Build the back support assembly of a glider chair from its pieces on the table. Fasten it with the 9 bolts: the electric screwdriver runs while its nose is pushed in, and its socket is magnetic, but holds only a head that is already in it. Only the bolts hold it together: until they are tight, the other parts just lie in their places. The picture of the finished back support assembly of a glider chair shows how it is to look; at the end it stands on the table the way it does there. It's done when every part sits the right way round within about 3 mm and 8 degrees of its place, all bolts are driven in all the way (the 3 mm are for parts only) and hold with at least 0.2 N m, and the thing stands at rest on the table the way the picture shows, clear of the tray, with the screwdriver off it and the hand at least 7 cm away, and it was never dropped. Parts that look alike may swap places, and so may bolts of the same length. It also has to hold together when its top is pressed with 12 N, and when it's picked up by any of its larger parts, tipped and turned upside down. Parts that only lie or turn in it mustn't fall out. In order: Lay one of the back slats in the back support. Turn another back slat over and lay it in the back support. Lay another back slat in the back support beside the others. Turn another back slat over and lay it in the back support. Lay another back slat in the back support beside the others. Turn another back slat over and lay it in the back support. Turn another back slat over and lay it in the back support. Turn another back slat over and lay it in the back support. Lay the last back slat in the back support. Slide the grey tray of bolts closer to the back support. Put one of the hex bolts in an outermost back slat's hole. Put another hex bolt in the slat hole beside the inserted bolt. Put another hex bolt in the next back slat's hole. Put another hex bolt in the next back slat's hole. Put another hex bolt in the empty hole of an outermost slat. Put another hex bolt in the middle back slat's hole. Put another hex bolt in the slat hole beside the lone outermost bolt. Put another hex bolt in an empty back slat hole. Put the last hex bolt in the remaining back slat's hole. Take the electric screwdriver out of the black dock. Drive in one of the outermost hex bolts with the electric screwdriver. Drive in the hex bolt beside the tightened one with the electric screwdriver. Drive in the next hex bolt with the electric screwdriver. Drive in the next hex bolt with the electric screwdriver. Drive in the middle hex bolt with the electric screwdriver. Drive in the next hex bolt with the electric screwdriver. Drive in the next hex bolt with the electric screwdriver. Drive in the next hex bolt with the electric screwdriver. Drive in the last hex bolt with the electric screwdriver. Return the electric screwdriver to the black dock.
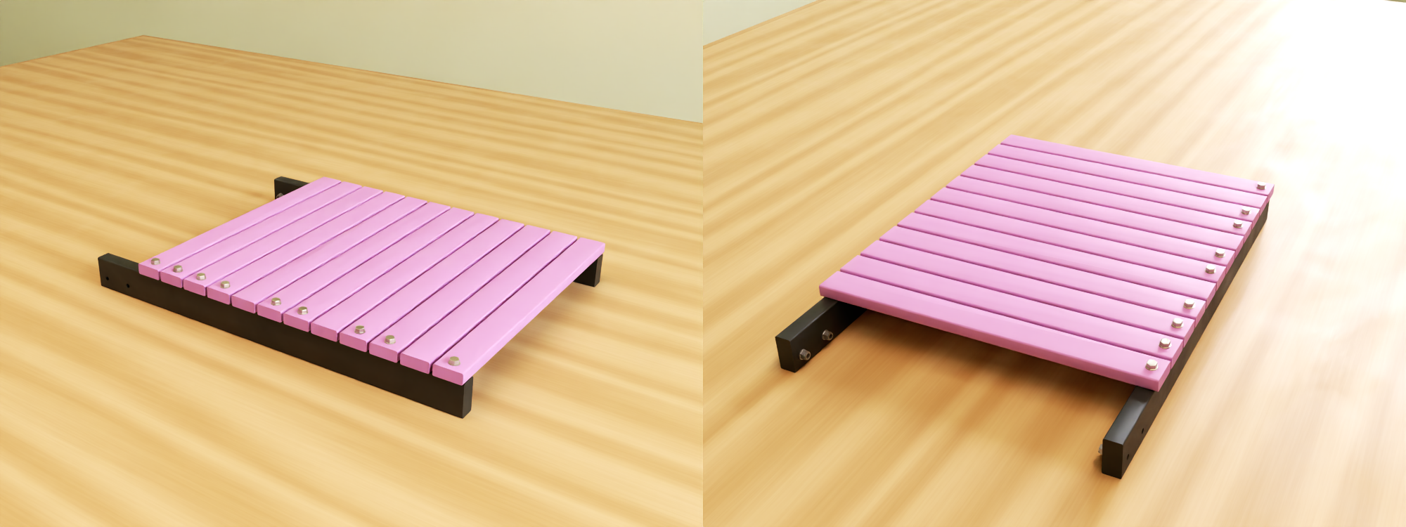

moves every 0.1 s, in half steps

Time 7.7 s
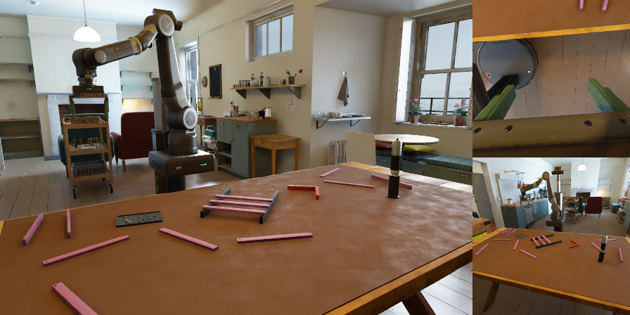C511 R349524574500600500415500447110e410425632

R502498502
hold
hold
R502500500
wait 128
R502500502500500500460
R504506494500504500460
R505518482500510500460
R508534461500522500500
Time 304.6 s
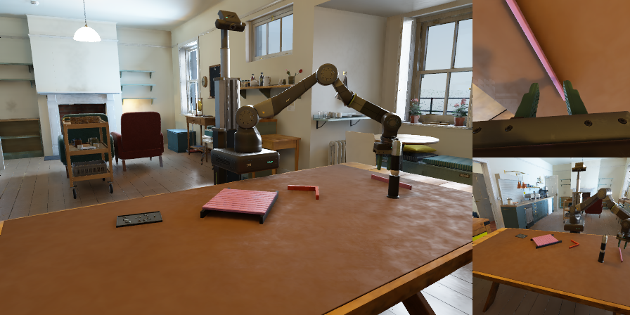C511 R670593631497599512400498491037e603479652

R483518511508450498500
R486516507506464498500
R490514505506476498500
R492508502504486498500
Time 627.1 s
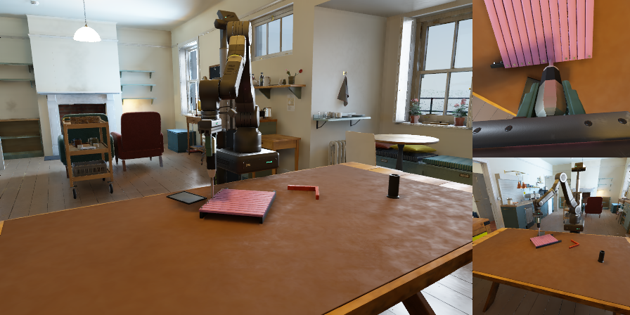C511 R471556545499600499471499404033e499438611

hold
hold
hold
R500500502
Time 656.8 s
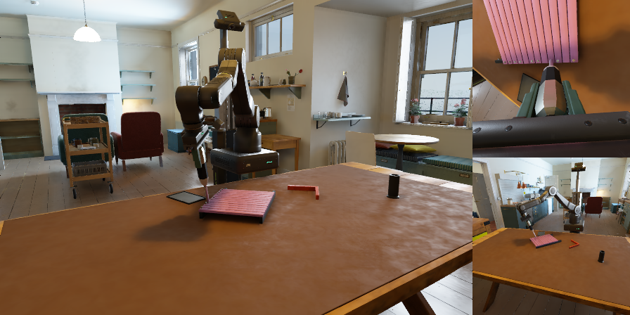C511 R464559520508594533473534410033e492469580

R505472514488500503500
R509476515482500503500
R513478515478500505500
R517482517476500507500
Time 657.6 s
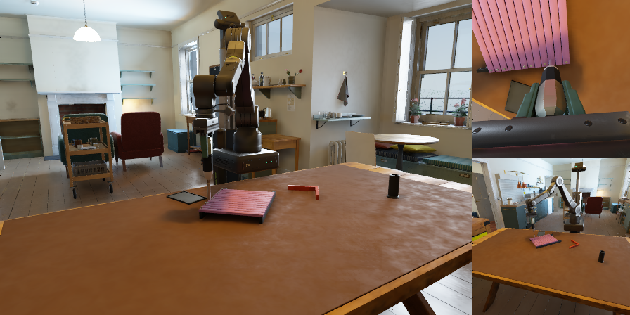C511 R469554527500600502471502404033e498447599

R504500508492500500500
hold
hold
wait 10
R498498504
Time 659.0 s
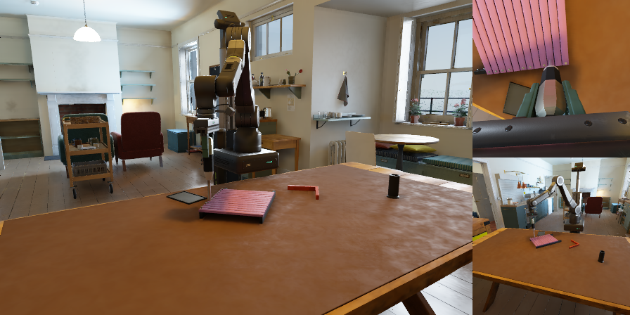C511 R470554527500600500471500404033e498446600

R490498507
R487500509
R485500511
R489500511
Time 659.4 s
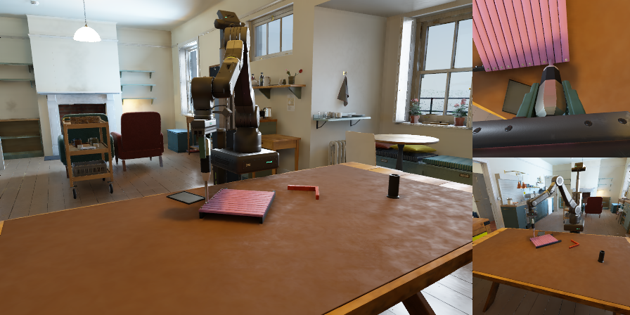C511 R467555528500600500471500404033e497446601

R494498506
R498498504
hold
hold
R500496502
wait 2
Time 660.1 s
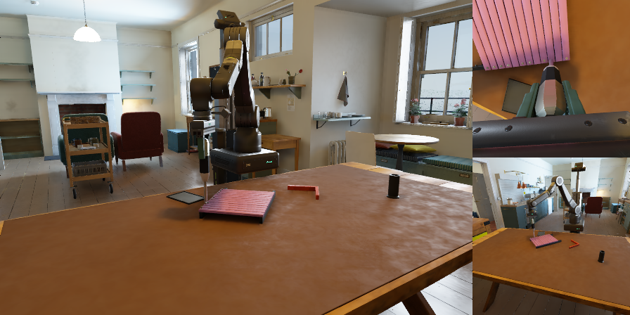C511 R466556529500600500471500404033e496446601

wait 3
R500498504
R500502504
hold
hold
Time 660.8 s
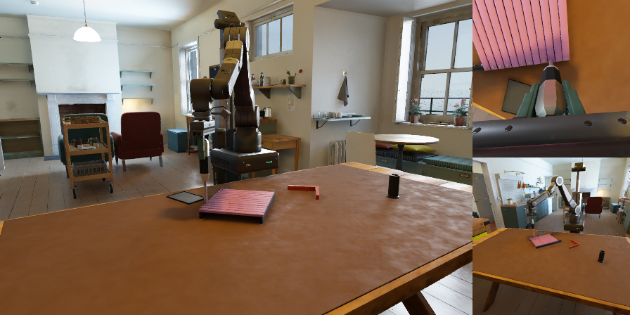C511 R466556529500600499471499404033e496446600

R502498502
R502498500
hold
R502500502
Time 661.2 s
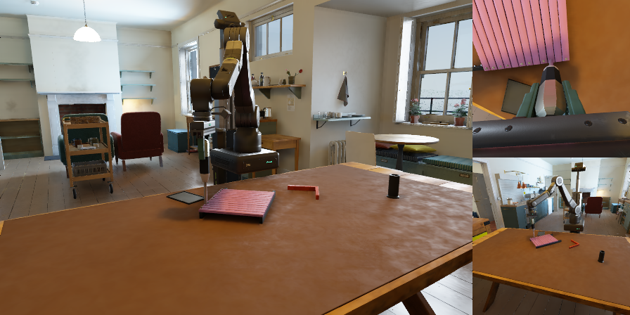C511 R466556528500600499471500404033e496446600

hold
hold
R500498502500500500500
hold
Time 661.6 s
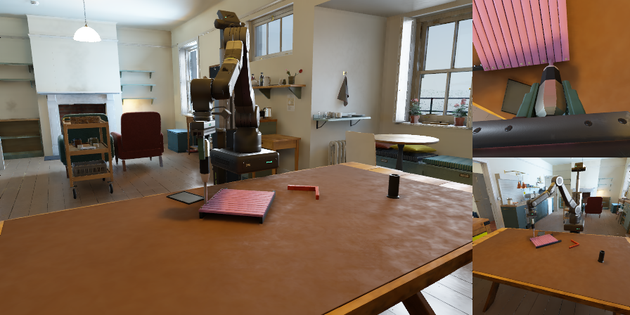C511 R466556528500600500471500404033e496446600

hold
hold
hold
hold
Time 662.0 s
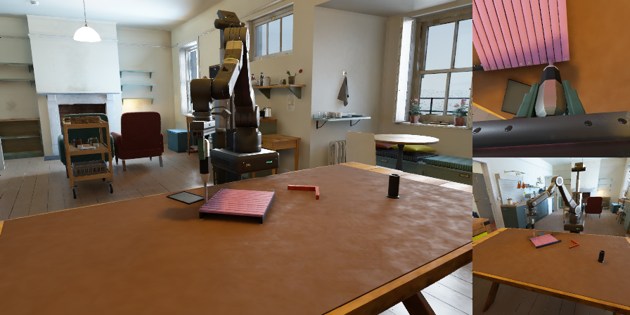C511 R466556528500600500471500404033e496446600

hold
hold
R502500504
hold
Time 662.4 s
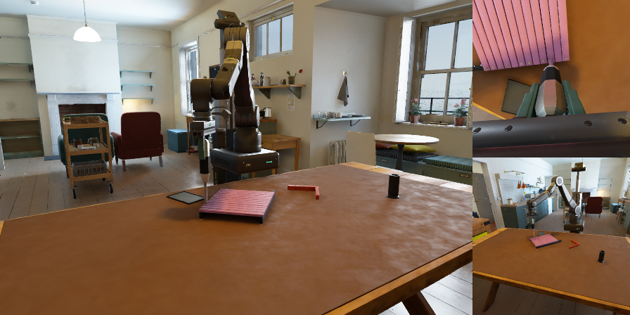C511 R466556528500600499471499404033e496446600

R500502504
R500502502
R500502502
hold
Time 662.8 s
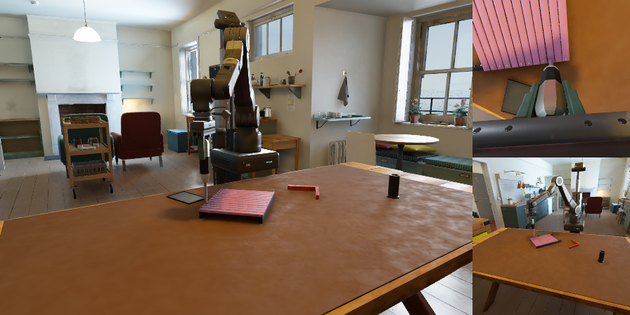C511 R466556528500600499471499404033e496446600

hold
R500502502
hold
hold
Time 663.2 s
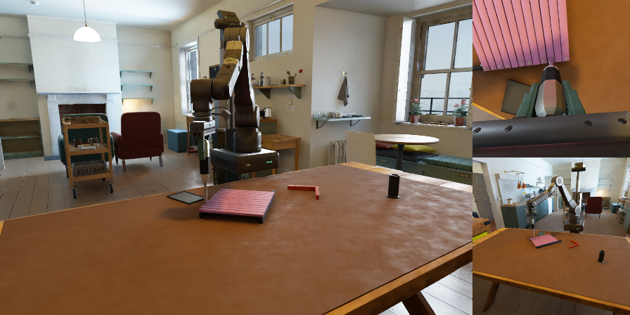C511 R466557528500600500471500404033e496447600

hold
R502502504
hold
hold
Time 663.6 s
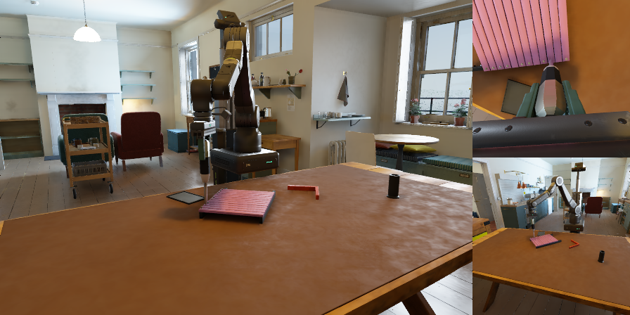C511 R466557529500600499471499404033e496446600

R500502502
hold
R500504502
hold
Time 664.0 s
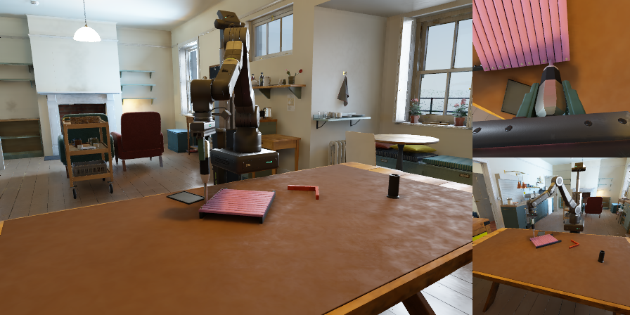C511 R466557528500600499471499404033e496447600

hold
hold
hold
hold
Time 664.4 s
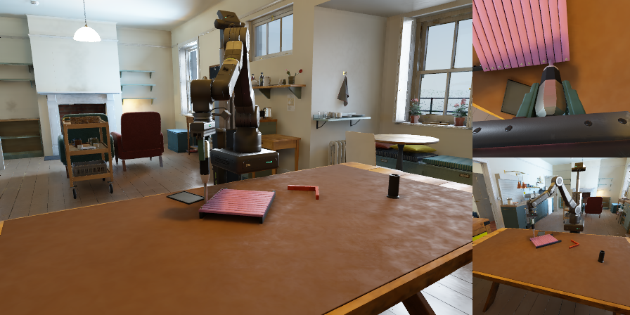C511 R466557528500600499471500404033e496447600

R500502502
hold
hold
hold
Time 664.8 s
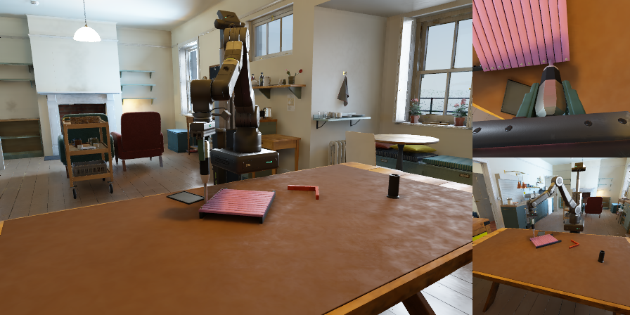C511 R466557528500600500471500404033e496447600

hold
hold
hold
hold
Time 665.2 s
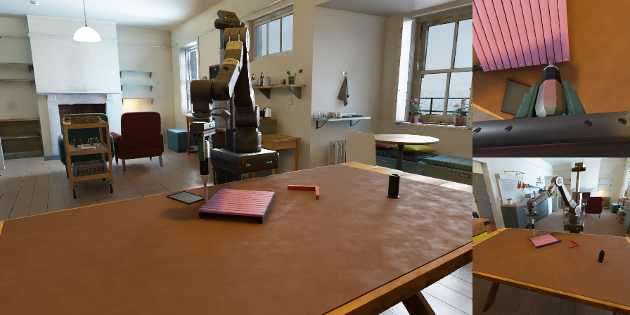C511 R466557528500600500471500404033e496447600

hold
hold
hold
R502504504
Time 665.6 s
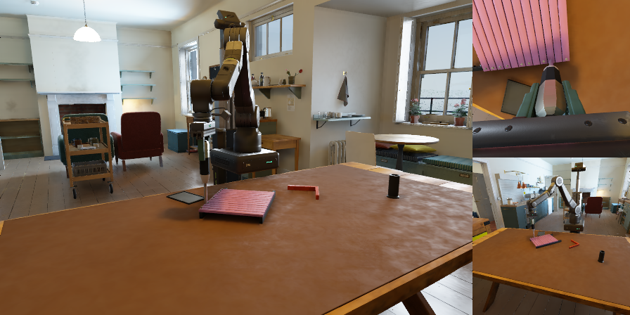C511 R466557528500600500471500404033e496447600

hold
hold
R500504502
hold
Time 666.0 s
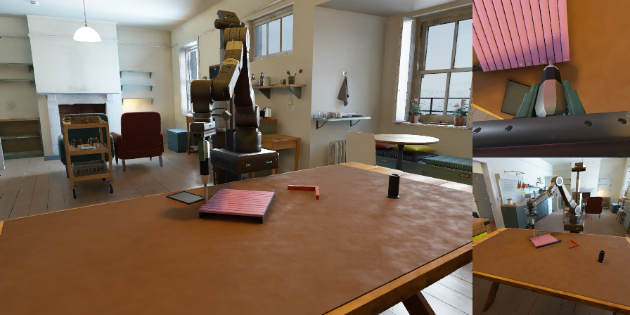C511 R466557528500600499471499404033e496447600

hold
hold
R500504502
R500506502
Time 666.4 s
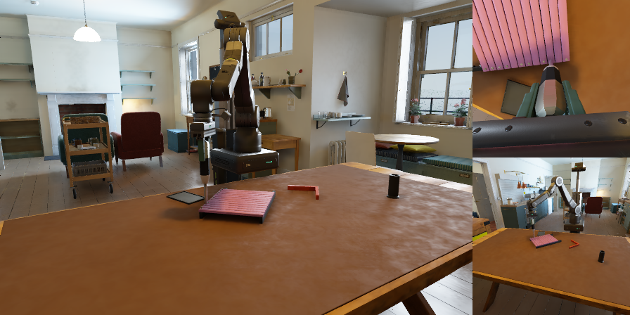C511 R466558528500600499471500404033e496447599

hold
hold
hold
hold
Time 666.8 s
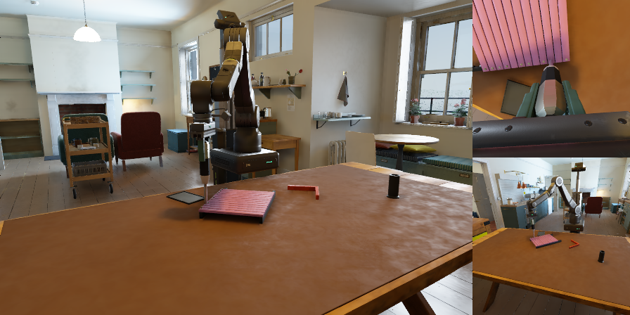C511 R466558528500600500471500404033e496447599

hold
hold
hold
hold
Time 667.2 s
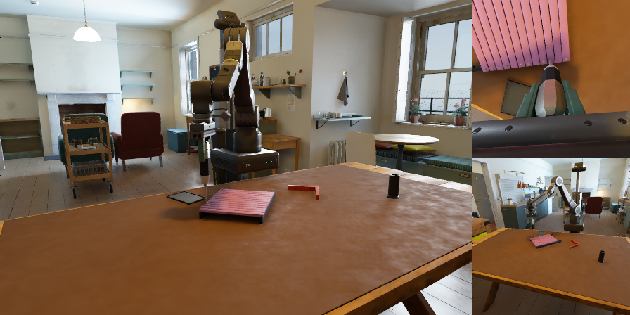C511 R466558528500600500471500404033e496447599

hold
hold
hold
R502506504
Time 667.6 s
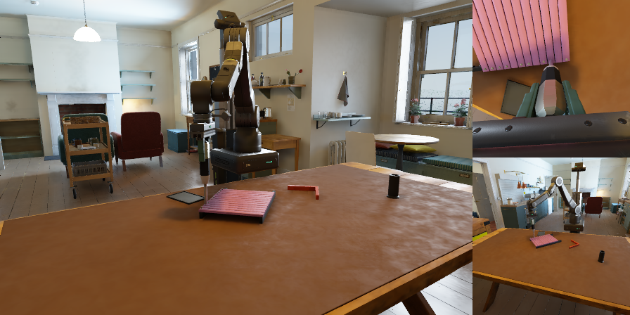C511 R466558528500600500471500404033e496447599

hold
hold
R500506502
hold
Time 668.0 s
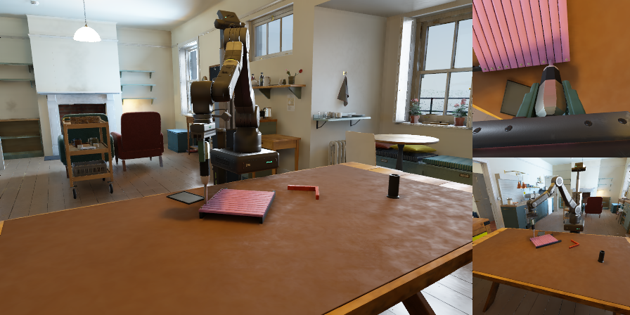C511 R466558528500600499471499404033e496447599

hold
hold
R500506504
R500508504
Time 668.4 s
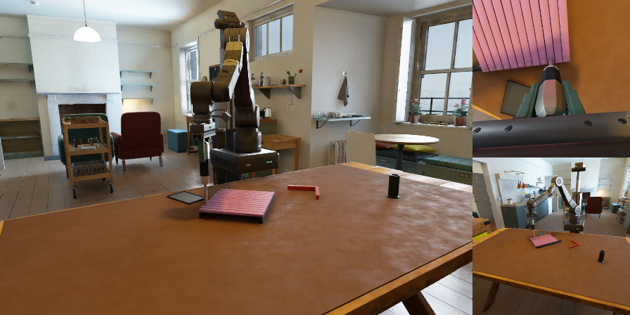C511 R466559529500600499471499404033e496447599

hold
R502506502
hold
hold
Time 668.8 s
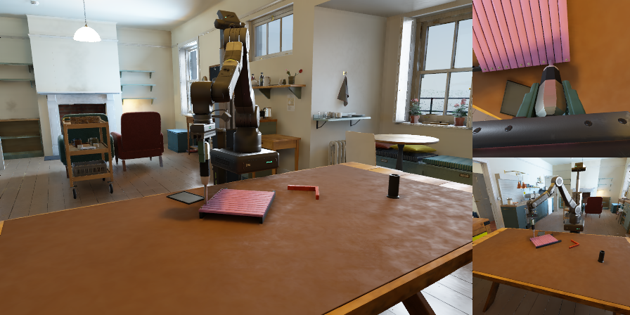C511 R466559528500600500471500404033e496447599

R500508504
hold
R500506502
hold
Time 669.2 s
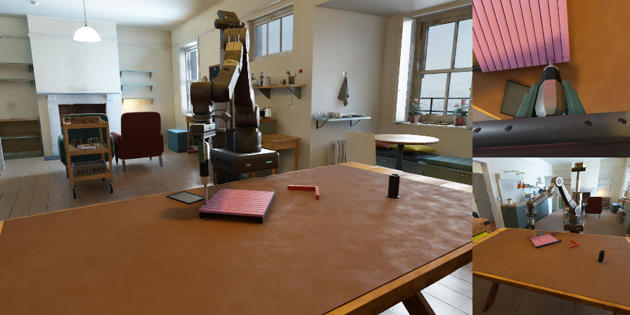C511 R466559528500600500471500404033e496447599

hold
R502506504
hold
hold
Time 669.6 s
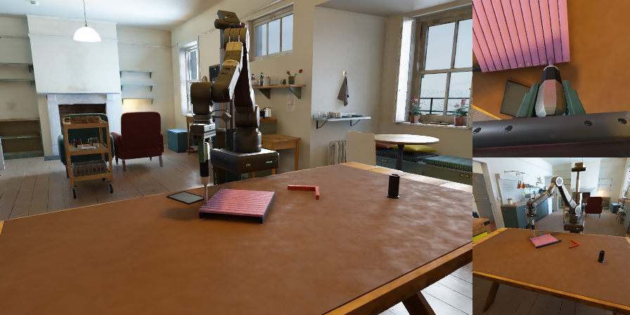C511 R466559528500600499471499404033e496447599

R500506502
hold
hold
hold
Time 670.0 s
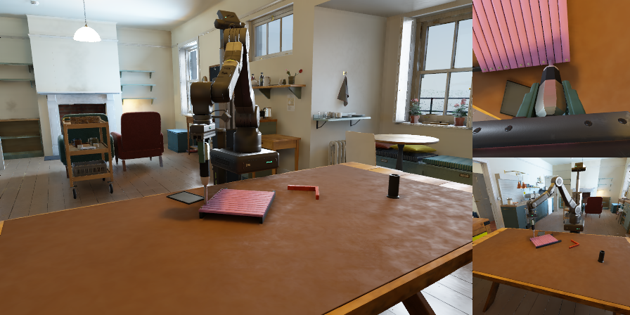C511 R466559528500600500471500404033e496448599

R502508504
hold
hold
R500506502
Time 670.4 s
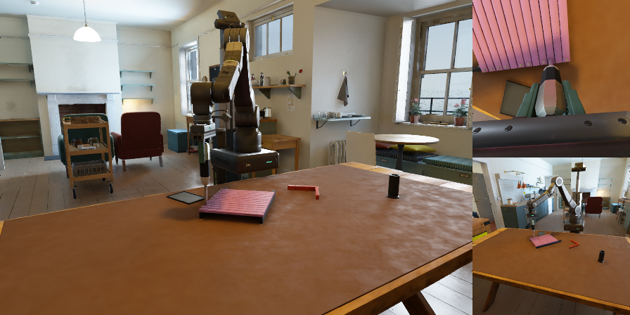C511 R466559529500600499471499404033e496447599

hold
hold
R502508504
hold
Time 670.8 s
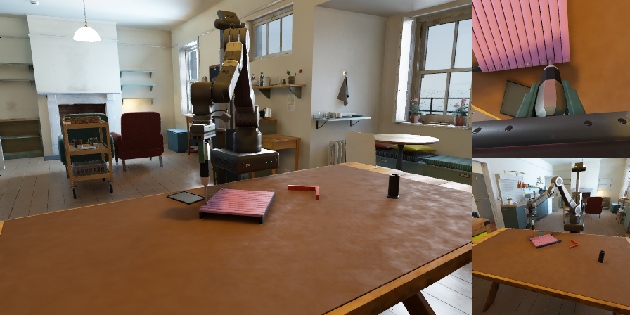C511 R466559528500600500472500404033e496448599

hold
hold
hold
hold
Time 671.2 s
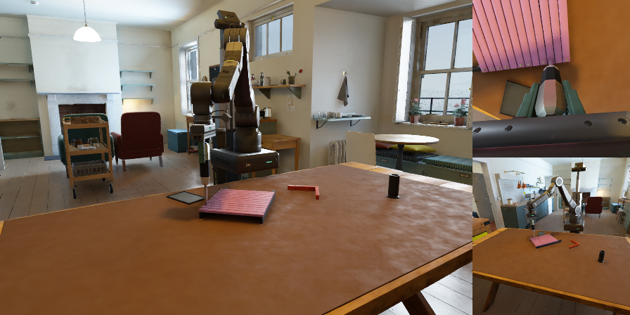C511 R466559528500600499471499404033e496447599

hold
hold
hold
hold
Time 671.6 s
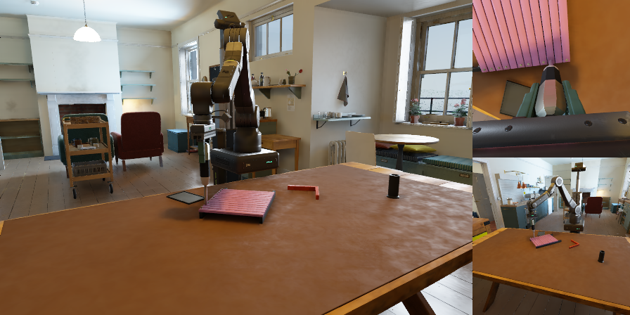C511 R466559528500600499471499404033e496447599

hold
R500506502502500500500
R497500490510500497500
R495492476518500497500
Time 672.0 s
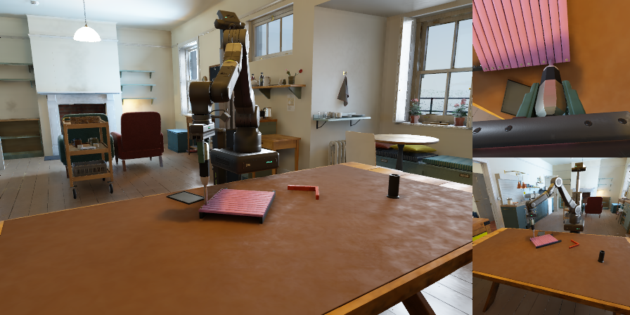C511 R466558527501600504471504404033e496449597

R492496464526500494500
R489502459530500494500
R489504457530500492500
R490506461526500494500
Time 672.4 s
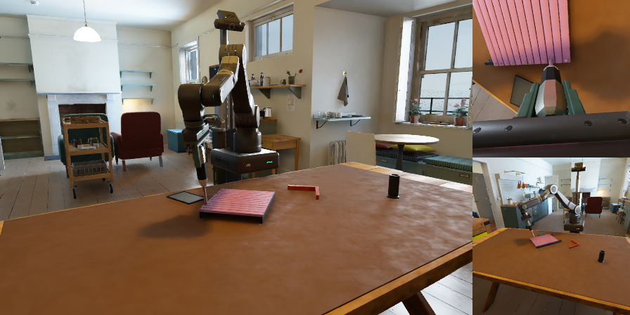C511 R464560518507596528472528408033e492465583

R494502472518500495500
R497494484508500498500
R500480500498500500500
R503470510494500502500
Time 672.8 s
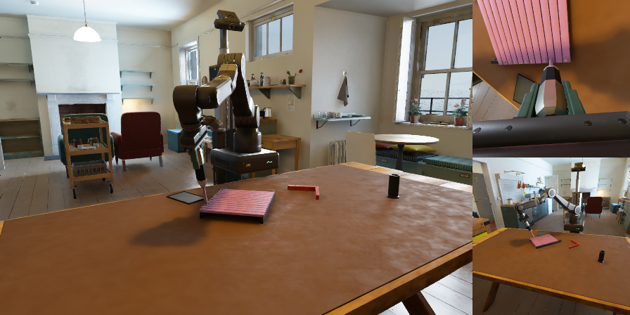C511 R463559514508594533473534410033e491474577

R505470512490500503500
R506480508486500503500
R506482504484500505500
R508484502480500505500
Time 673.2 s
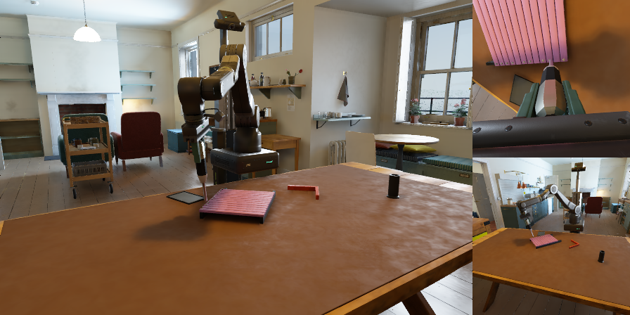C511 R464555516505597522472523407032e493465583

R510486501478500505500
R510486505478500505500
R510492507478500505500
R511496511480500505500
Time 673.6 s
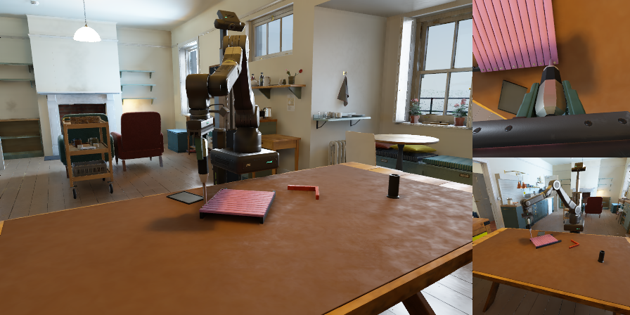C511 R466553516501600505471505404033e495456590

R509498509486500505500
R504500506492500502500
R502500502496500500500
hold
